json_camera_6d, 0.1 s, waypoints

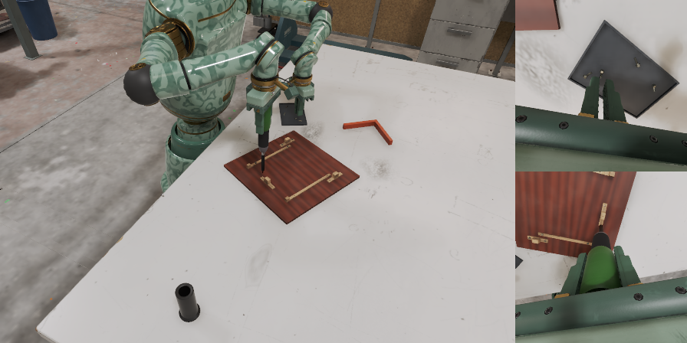R 16 -127 994, -1 74 68, -45 60 -66, 36. L 154 -227 1365, -1 73 68, -41 -62 67, 8. Base. Camera 792, 0 -74 -68
{"right": {"position": [0.016, -0.127, 0.994], "rotation": [0.895, 0.308, -0.323, -0.446, 0.604, -0.661], "gripper": 0.036}, "left": {"position": [0.154, -0.227, 1.365], "rotation": [-0.913, 0.267, -0.307, -0.407, -0.624, 0.667], "gripper": 0.008}, "base": [0.000, 0.000, 0.000]}

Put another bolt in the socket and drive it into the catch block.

{"right": {"position": [0.016, -0.124, 0.997], "rotation": [0.894, 0.305, -0.329, -0.449, 0.608, -0.655], "gripper": 0.001}, "left": {"position": [0.154, -0.225, 1.366], "rotation": [-0.913, 0.264, -0.311, -0.408, -0.622, 0.668], "gripper": 0.009}, "base": [0.000, 0.000, 0.000]}
